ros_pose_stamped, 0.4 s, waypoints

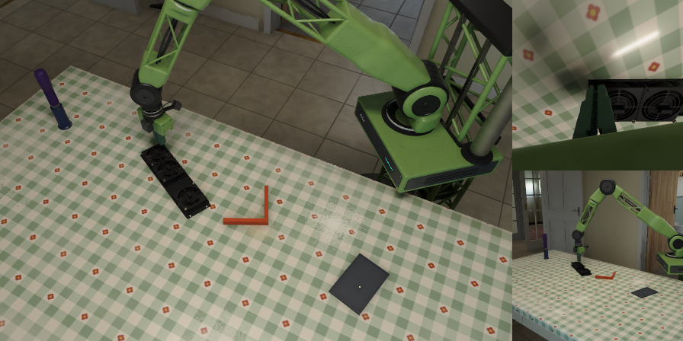R 846 -165 24, 0 0 -100, -59 81 0, 4. Base. Camera 778 847 1084, -15 -61 -78, -97 24 0
pose: {position: {x: 0.8457, y: -0.1646, z: 0.0244}, orientation: {x: 0.311, y: -0.950, z: -0.002, w: 0.001}}
gripper: {position: 0.0044}
base: {forward: 0.0000, left: 0.0000, turn_left: 0.000}

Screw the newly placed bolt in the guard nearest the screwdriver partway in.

pose: {position: {x: 0.8467, y: -0.1650, z: 0.0215}, orientation: {x: 0.308, y: -0.951, z: -0.002, w: 0.000}}
gripper: {position: 0.0001}
base: {forward: -0.0001, left: 0.0000, turn_left: 0.000}
